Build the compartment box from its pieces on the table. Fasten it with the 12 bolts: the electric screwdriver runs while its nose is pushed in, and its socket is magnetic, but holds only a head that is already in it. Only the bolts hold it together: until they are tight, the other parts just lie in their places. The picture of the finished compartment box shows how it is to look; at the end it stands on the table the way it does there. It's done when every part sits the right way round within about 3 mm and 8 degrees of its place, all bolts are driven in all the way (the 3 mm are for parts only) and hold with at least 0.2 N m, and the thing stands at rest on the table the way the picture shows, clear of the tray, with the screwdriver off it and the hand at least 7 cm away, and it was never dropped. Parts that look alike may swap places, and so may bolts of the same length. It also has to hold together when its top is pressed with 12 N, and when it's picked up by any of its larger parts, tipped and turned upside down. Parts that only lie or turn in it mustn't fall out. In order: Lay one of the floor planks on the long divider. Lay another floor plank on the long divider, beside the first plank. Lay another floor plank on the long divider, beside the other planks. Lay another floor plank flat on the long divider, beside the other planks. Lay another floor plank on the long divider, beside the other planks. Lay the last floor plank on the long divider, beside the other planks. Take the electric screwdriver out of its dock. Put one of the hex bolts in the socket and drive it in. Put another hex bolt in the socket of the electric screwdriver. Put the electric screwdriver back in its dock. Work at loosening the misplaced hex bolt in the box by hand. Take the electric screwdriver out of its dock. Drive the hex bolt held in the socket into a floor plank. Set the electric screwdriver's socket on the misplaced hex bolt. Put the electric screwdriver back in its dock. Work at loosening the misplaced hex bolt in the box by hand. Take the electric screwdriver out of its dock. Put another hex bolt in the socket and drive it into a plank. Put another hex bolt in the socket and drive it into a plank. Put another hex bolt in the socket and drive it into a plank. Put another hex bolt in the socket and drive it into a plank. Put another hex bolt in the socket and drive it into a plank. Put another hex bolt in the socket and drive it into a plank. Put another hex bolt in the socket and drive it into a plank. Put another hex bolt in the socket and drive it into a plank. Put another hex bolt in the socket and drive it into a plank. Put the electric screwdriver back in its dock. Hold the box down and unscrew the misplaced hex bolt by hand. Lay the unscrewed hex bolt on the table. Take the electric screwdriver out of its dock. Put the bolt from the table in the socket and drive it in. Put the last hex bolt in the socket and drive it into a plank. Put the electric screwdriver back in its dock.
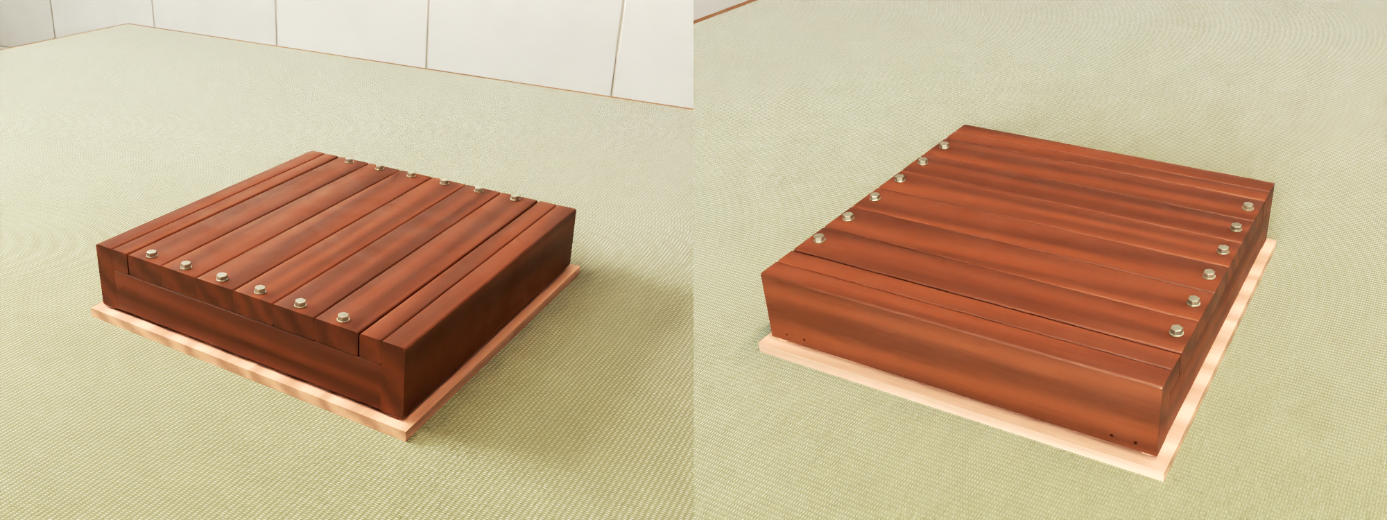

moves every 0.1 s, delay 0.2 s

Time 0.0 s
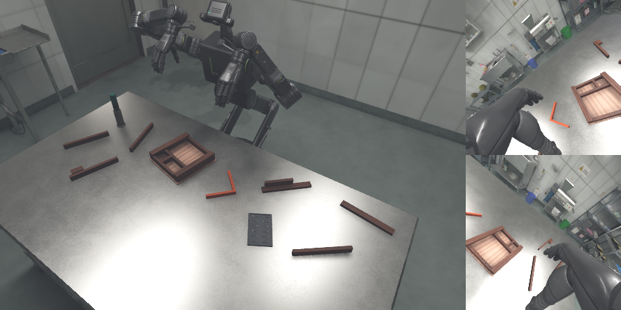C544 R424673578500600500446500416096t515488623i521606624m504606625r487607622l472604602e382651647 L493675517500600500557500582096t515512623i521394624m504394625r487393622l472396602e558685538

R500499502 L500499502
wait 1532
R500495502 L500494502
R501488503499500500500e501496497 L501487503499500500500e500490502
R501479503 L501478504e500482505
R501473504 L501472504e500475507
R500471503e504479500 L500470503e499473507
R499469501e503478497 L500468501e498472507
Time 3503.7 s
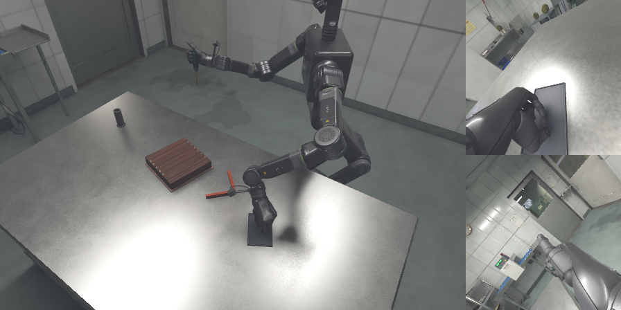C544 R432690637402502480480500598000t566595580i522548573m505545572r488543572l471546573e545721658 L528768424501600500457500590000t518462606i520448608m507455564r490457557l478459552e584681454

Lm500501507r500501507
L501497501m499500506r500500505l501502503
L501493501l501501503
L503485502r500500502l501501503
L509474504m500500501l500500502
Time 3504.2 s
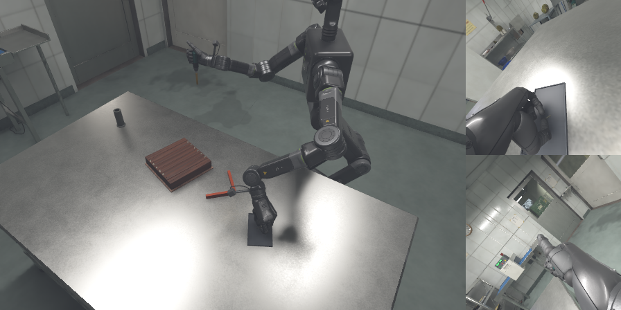C544 R432690637402502480480500598000t566595580i522548573m505545572r488543572l471546573e545721658 L528768424501600500457500590002t518465606i519441608m506457572r490460564l478460555e584681454

L514469506l500500502
L516470507
L513478506
L507489503
hold
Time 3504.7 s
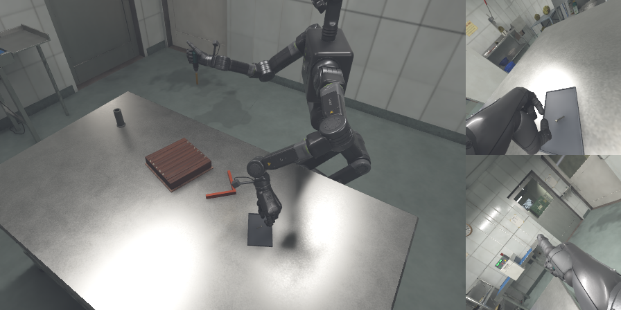C544 R432690637402502480480500598000t566595580i522548573m505545572r488543572l471546573e545721658 L532756426500600500457500591002t518465606i519441608m506457574r490460566l479461559e587666452

hold
hold
hold
hold
hold
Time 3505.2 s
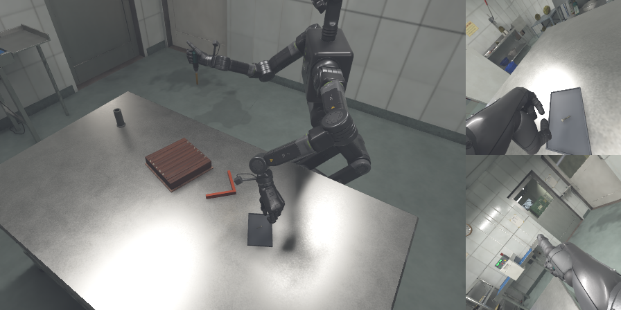C544 R432690637402502480480500598000t566595580i522548573m505545572r488543572l471546573e545721658 L534754426501600500457500590002t518465606i519441608m506457574r490460566l479461559e587663452

hold
hold
hold
hold
hold
hold
L501498501
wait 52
L501499501500501500500
L500499501500505500500
L499499500500509500500
L499498499500513501500
L499498499500515501500
L499499500500517500500
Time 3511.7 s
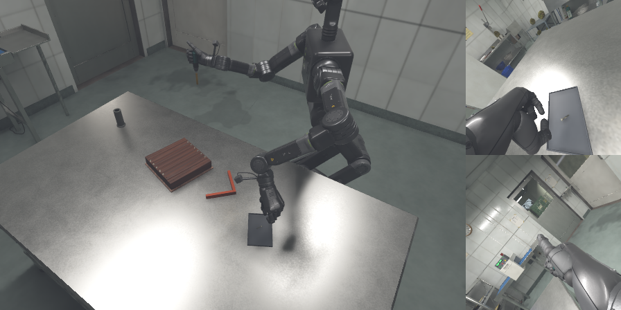C544 R432690637402502480480500598000t566595580i522548573m505545572r488543572l471546573e545721658 L533754426501600500466500594002t518465606i519441608m506457574r490460566l479461559e588661452

L498499500500518500500
L499499499500519500500
L499498499500520500500
L499498499500520500500
L498498499500519501500
